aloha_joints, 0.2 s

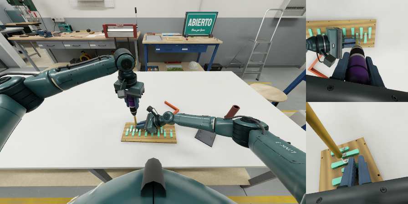R joints 60 20 -95 75 122 -20 115, 490 92 33, 14 85 -51, 99 -17 0, 7. L joints 86 29 -80 97 87 -98 51, 468 95 225, 3 0 -100, 29 96 1, 32. Torso joints 389. Base. Head 0 42. Camera 113 0 564, 74 0 -67, 0 -100 0
[1.509, 0.507, -1.402, 1.688, 1.521, -1.710, 0.882, 0.29, 1.048, 0.350, -1.649, 1.302, 2.127, -0.354, 2.004, 0.07, 0.389, 0.000, 0.000, 0.000, 0.003, 0.733]

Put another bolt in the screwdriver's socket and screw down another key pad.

[1.474, 0.508, -1.416, 1.690, 1.494, -1.688, 0.976, 0.00, 1.041, 0.348, -1.647, 1.297, 2.127, -0.355, 1.998, 0.08, 0.389, 0.000, 0.000, 0.000, 0.003, 0.733]
